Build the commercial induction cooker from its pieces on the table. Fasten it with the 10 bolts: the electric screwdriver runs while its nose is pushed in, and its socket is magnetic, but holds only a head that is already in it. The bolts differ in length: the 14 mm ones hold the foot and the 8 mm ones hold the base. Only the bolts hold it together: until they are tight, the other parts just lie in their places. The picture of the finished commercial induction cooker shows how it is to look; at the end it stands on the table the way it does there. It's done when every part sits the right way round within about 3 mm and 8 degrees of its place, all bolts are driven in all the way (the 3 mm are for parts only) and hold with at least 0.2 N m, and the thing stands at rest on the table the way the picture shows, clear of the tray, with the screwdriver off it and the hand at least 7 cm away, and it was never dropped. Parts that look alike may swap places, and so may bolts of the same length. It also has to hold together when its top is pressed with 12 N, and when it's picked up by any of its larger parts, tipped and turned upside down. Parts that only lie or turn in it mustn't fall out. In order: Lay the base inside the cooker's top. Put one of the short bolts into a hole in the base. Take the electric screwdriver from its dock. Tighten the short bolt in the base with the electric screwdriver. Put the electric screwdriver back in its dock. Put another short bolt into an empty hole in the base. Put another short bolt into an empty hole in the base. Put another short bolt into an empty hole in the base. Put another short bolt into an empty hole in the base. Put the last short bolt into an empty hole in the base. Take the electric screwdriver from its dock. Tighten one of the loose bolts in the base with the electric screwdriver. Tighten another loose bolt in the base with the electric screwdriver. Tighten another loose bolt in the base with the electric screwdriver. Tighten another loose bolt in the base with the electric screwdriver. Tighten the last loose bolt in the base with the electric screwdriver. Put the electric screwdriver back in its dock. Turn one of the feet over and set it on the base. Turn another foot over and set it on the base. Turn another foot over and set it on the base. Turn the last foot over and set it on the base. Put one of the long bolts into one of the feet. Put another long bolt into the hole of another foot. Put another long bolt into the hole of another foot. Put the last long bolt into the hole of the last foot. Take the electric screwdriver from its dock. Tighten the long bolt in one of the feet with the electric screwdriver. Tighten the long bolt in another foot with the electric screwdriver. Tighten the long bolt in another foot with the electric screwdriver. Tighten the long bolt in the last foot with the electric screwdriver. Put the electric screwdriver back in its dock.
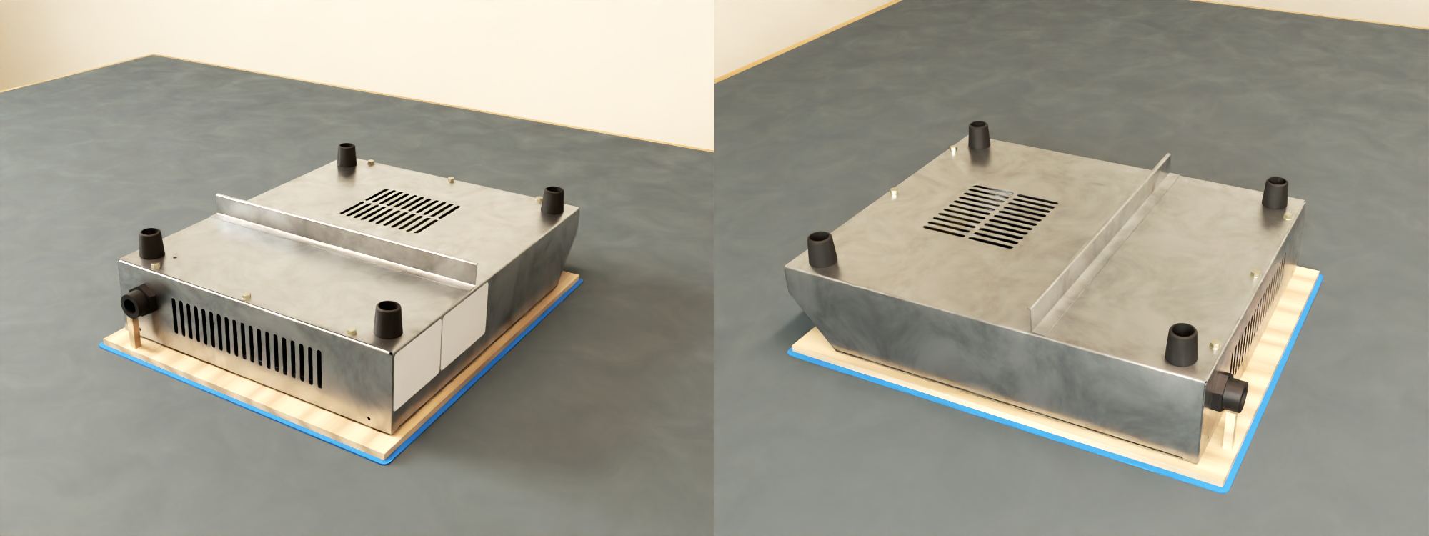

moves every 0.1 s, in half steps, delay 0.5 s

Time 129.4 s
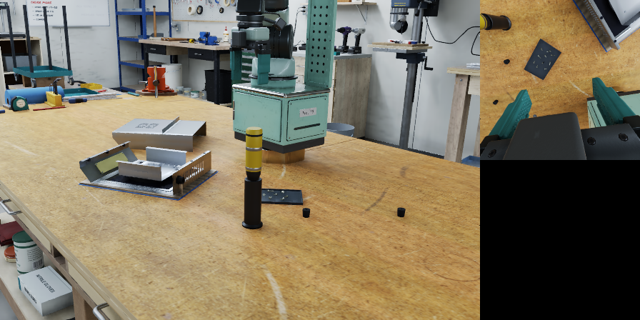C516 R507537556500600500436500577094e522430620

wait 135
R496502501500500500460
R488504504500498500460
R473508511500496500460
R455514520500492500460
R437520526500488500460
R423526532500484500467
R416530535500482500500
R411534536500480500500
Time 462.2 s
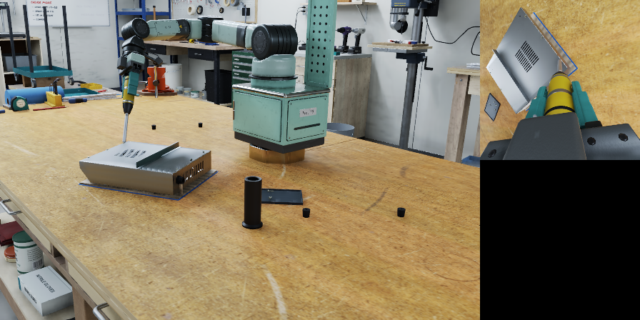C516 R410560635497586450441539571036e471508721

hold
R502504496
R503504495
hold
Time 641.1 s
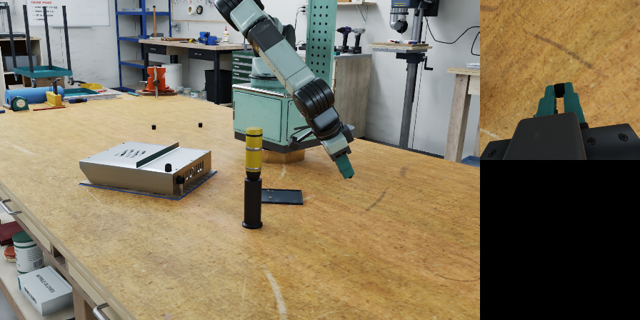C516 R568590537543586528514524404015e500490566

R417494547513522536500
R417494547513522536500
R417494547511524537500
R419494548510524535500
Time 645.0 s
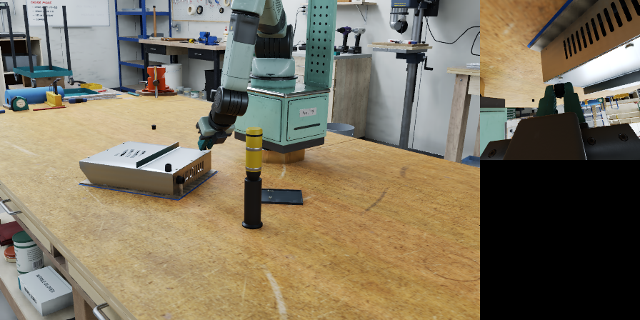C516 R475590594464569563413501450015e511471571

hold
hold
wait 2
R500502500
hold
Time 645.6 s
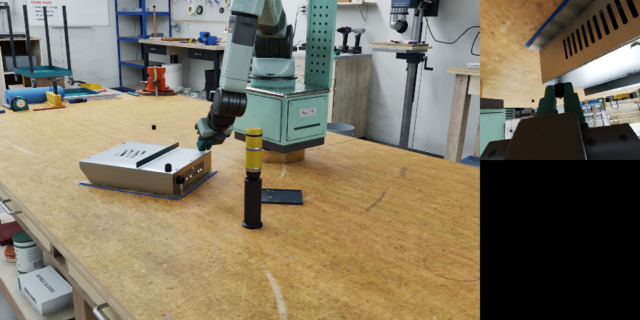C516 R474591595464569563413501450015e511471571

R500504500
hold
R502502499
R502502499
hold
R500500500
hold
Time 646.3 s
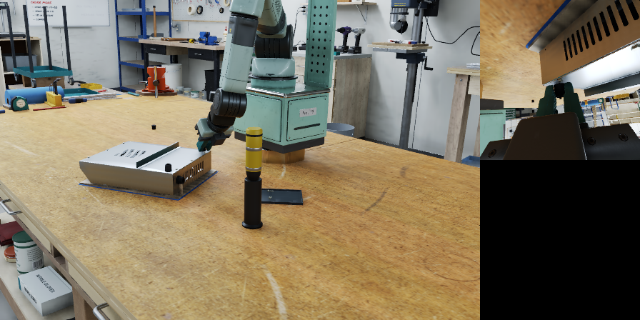C516 R474591595464569563413501450015e511472571

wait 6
R500500500500500500514
R500500500500500500510
hold
hold
hold
R498494501
R498488501
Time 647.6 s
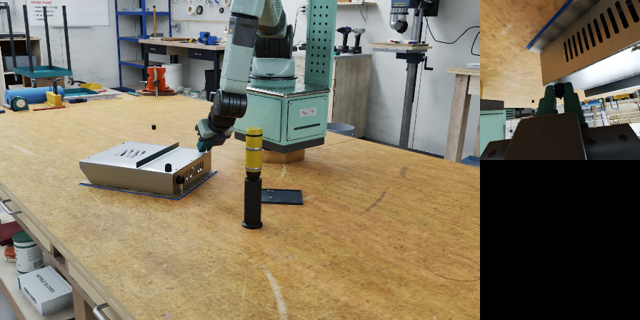C516 R474592595464569563413500450015e511472571

R497478500
R499472498
R499476498
hold
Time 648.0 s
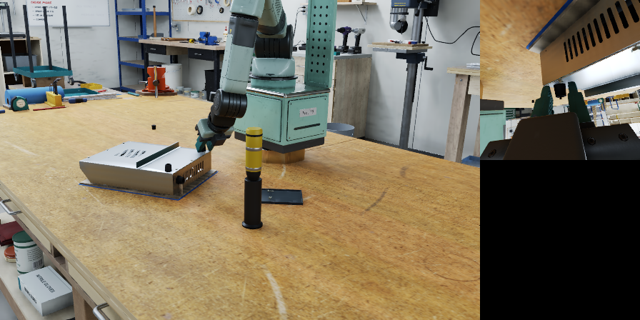C516 R474592595464569563413501450025e511472571

hold
hold
hold
hold
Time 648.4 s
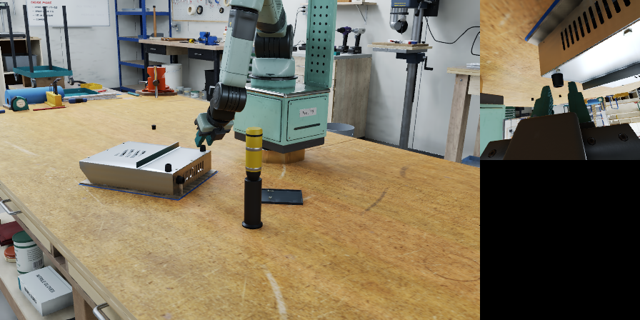C516 R474587595464569563413500450025e511469573

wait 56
R500496503500500500523
R497490510499502498500
R492484522497506500500
R482482542493512498500
R472482562492520496500
R463484580489528496500
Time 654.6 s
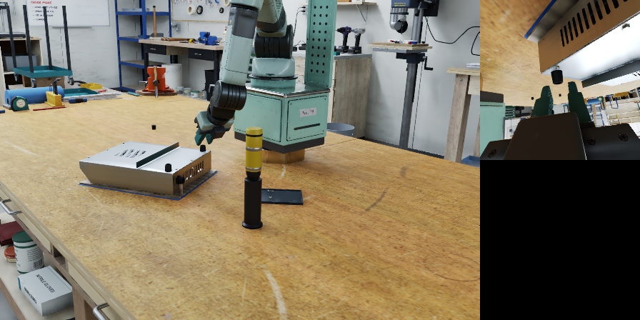C516 R474586595464569563413501450025e511467574

R460488585488530494500
R462490591485532494500
R463492592485532497500
R462492588486532498500
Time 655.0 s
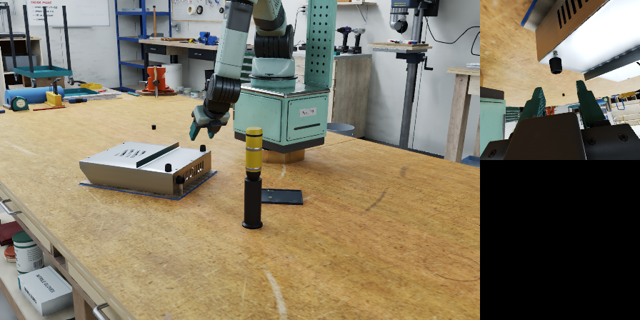C516 R471583601469571563410500456048e509464577

R459494590486532498500
R458498589486532498500
R455500591484532500500
R455500588486532501500
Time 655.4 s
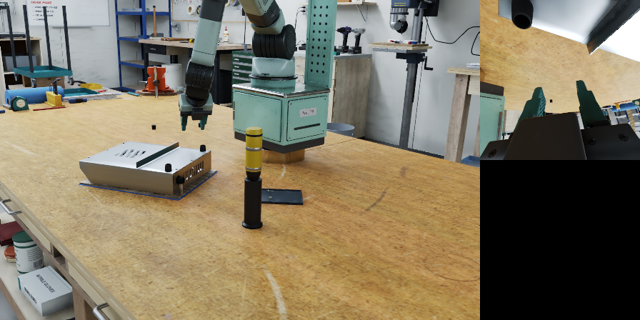C516 R463581619486578561403500476048e495457587

R457500592484532502500
R461500589486532501500
R460500592485532504500
R461502586487532505500
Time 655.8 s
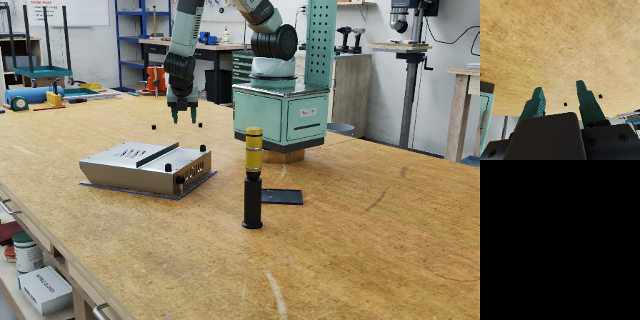C516 R455580638500584554400500499048e482453602

R461504589487532505500
R461506586487532505500
R461506584486532508500
R461508586486532508500
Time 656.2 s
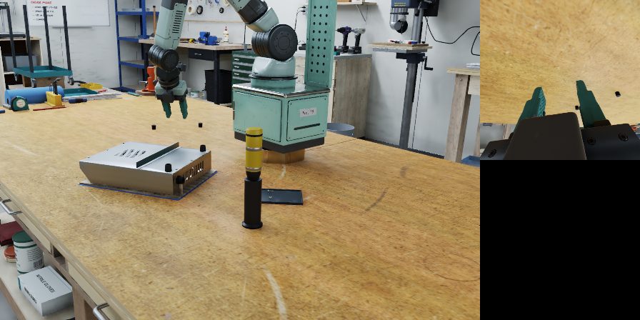C516 R446580657511590543403501523048e470452621

R459510590488532507500
R459512593489534509500
R459512593489534511500
R459512590489532511500
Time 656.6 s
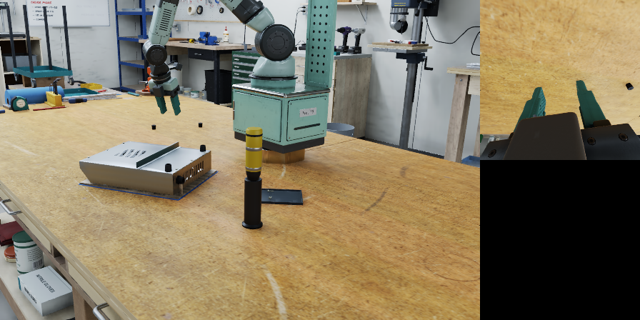C516 R438581675516594531411500545048e463452642

R459514590489532511500
R459516590490532513500
R459518590493532513500
R457522592493532513500
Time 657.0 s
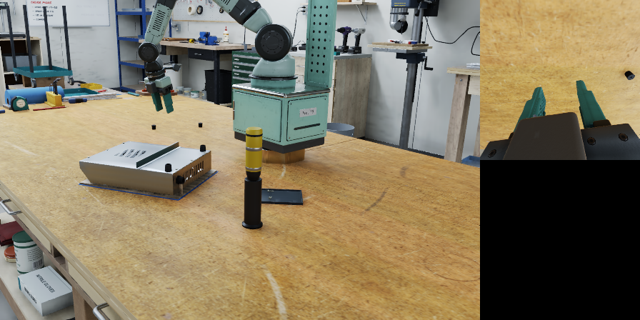C516 R429583694516597518424500565048e460457662

R458528586493530513500
R461534584494528512500
R468538573496524511500
R476540554496518508500
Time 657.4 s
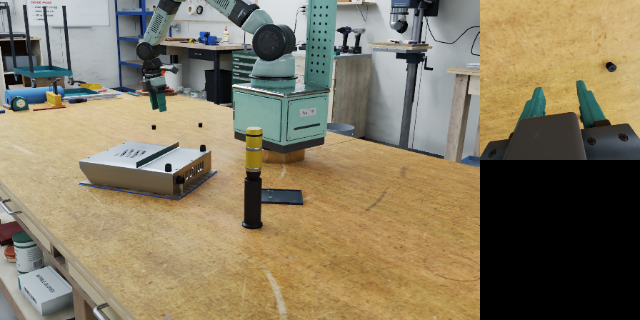C516 R421586713511599507441500581048e460464680

R483538536499510506500
R489532519
R496522508501502502500
hold
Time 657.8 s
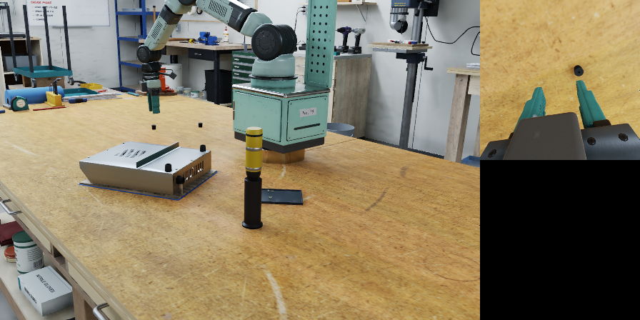C516 R412592730503600501460500592048e459476694

R500504500
hold
hold
hold
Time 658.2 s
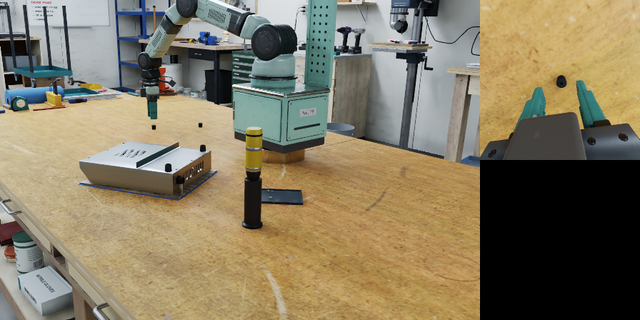C516 R409599737500600500466500594048e458486700

hold
hold
hold
hold
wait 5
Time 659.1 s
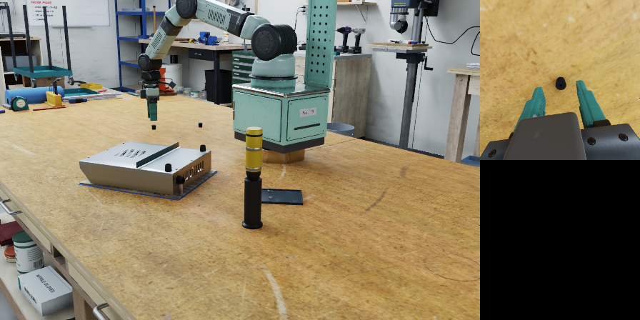C516 R409600737500600500466500594048e458487701

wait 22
R500498500498500501480
R500494500498498504500
R500490500495494509500
R501490502488490520500
R502490503482486529500
R503494500480484536500
R502496499476480541500
R504500502475480542500
R502502503474480545500
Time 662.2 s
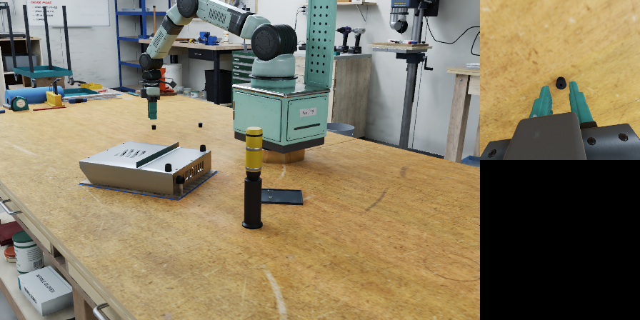C516 R409599737495600497463501593028e462485705

R501506502476480541500
R502508503478482537500
R501512502482486532500
R503516500485490527500
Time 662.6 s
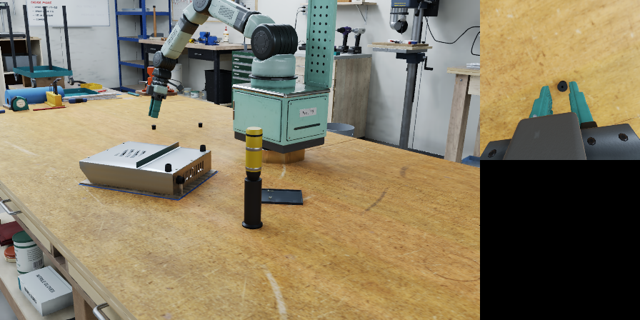C516 R410598737471594480451504587028e480487722

R500516500491494515500
R501514502495496506500
hold
R502504499
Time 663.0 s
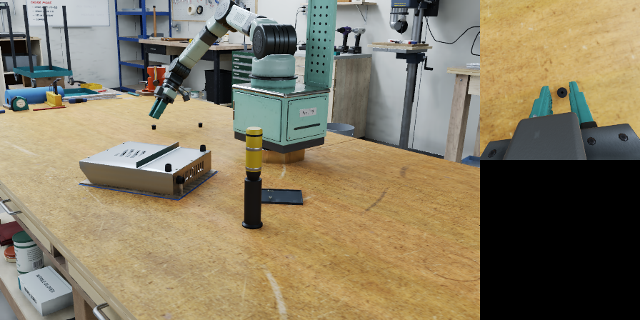C516 R410599737453580463440502580028e493498732

hold
hold
hold
hold
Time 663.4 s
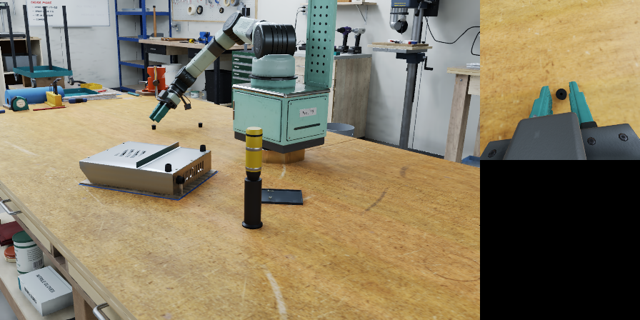C516 R410602738446571455436500577028e499508736

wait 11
R500504500
R500512500
R500520500
R500524500
R500522500
R502518499
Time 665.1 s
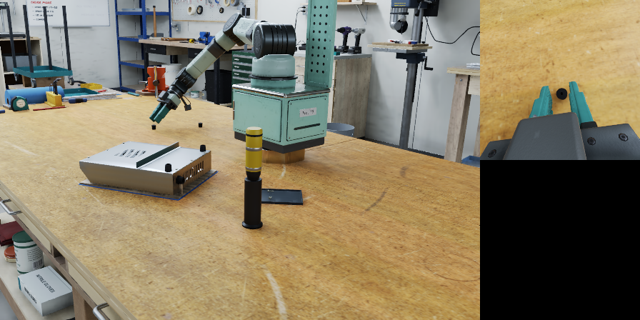C516 R410602738446571454436500577028e499509736

R502512499
R500508500
R498504501
R500502500
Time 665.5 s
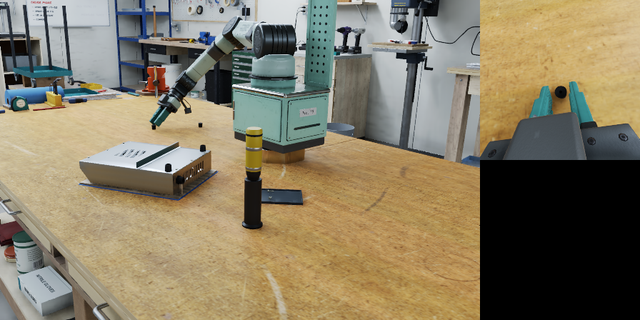C516 R410606738446571454436500577028e498512736

hold
hold
R500500500500500500472
hold
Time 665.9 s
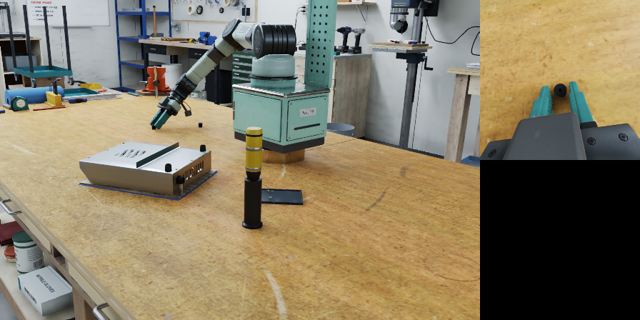C516 R411609737446571454436500577028e498514736

hold
hold
R500500500
hold
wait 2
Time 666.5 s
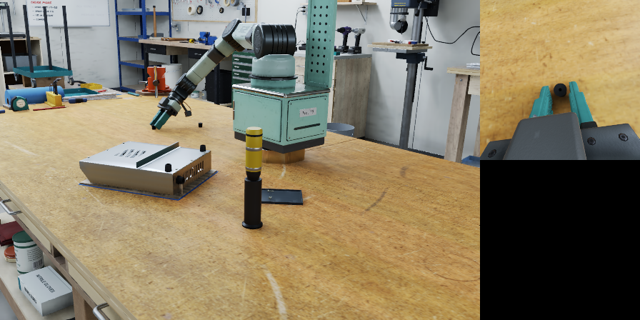C516 R411609737446571454436500577023e498514736

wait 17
R500496500
R498488501
R498474501506500495500
R500460500513500485500
R500460497523500472500
R499470498530500461500
R498484497537500456500
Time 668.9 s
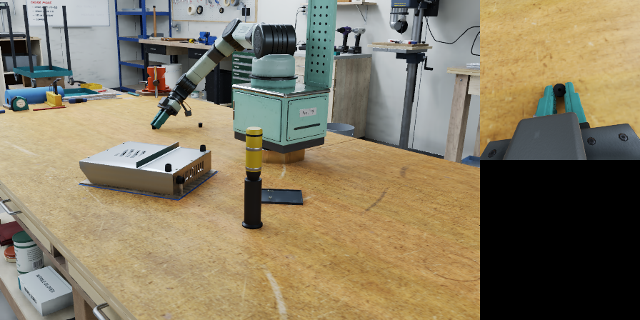C516 R411608737446571454436500577017e498514736

R497490500537500453500
R498494501539500452500
R500496503538500455500
R500498500540500454500
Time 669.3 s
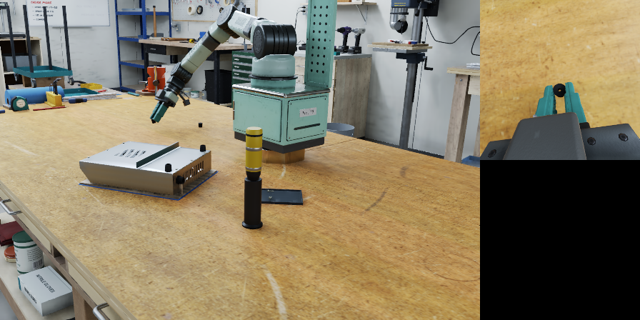C516 R410601737456582464436500577017e493502733

R501502502540500454500
R500506500539500452500
R499510498539500452500
R499514498538500455500
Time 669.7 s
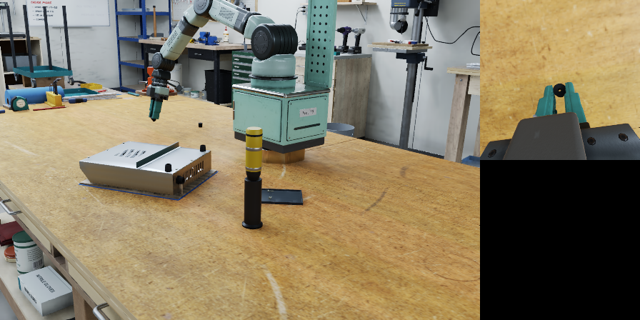C516 R410599737486598487436501577017e472487716

R500518500537498456500
R502522499532498460500
R502524499527500469500
R500526497516500482500
